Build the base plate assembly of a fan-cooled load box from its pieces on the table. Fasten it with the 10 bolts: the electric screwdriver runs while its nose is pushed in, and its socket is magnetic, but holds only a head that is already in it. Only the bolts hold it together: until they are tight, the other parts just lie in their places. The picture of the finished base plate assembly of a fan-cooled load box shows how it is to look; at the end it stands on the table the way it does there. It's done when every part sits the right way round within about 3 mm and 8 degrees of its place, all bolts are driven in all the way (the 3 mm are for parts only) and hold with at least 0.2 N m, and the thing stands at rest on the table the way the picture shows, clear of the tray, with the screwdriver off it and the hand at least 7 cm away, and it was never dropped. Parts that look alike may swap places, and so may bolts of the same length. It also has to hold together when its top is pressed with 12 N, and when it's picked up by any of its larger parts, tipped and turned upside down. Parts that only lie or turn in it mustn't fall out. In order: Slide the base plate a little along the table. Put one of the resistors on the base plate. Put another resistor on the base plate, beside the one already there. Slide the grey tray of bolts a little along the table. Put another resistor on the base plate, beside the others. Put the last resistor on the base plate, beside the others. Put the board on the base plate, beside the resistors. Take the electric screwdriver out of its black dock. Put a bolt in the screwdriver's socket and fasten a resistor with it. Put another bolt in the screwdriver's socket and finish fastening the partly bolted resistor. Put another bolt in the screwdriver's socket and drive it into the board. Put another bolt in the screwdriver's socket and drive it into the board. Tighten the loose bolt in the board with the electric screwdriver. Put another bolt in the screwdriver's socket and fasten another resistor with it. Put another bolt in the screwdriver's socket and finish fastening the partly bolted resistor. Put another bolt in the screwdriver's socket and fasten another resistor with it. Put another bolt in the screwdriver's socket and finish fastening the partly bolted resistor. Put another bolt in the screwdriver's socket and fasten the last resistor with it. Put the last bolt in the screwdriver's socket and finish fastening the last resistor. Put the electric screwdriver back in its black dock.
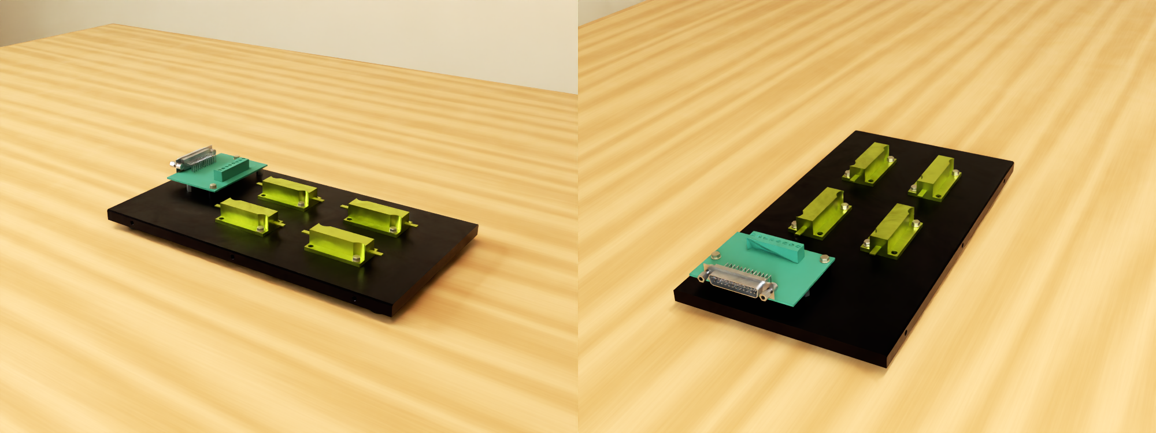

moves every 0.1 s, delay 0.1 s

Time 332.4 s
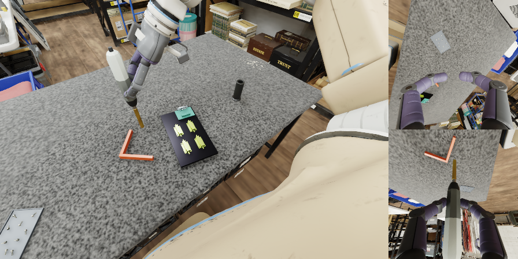C552 R462561328442580482526498403020t500482646i500518646e558509342 L371540249479594527411470535020t500518630i500482631e393485178 E463552

R501525499e491545507 L501525499e500528503
R501523498e491542506 L501524498e500527502
R502520498e491537504 L502520498e501524503
R502512499e491528503 L502512499e502516503
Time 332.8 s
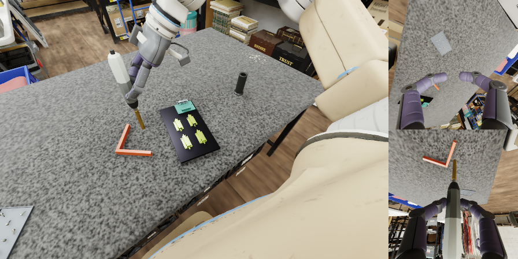C552 R463561327442579483526498403020t500482646i500518646e555518344 L372541248479594527411470535020t500518630i500482631e393485177 E463552

hold
Re495506501
L501499499
hold
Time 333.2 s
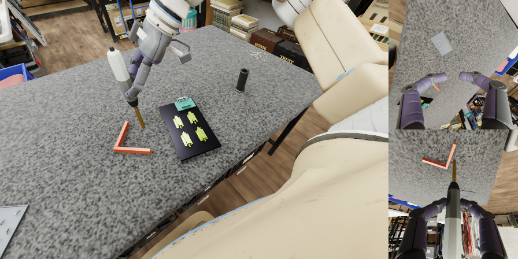C552 R464560327442579482526498403020t500482646i500518646e553522345 L373539248479594527411470535020t500518630i500482631e394485177 E463552

hold
hold
R501498499
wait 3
R501499499 L501500499t500499500i500501500
R500502499 L501504500499502500500t500497499i500504499
R499505499e500500500 L502510502498505500500i500505498
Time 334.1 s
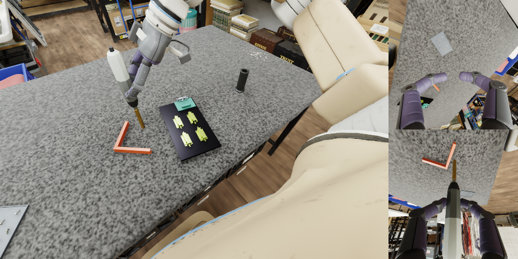C552 R463560327442580483526498403020t500482646i500518646e553522345 L372540248479594527411470535020t500518630i500482631e393486177 E463552

R499507499 L501520503497509500500t500497498i500506497
R499507498e500500500 L501529504496513500500t500498499i500503499
R498507498 L502540506495517499500t500497499i500503499
R498506499 L503548508494520499500i500502500
